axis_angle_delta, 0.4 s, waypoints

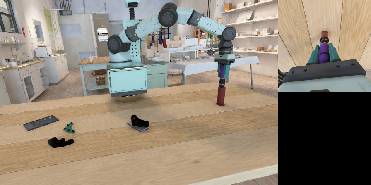R 320 519 178, 0 0 -100, -99 -12 0, 30. Camera 1149 -133 392, -94 18 -29, 20 98 -6

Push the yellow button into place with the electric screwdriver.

rotation: -0.02 0.93 -0.37 0.1; gripper: 5.6
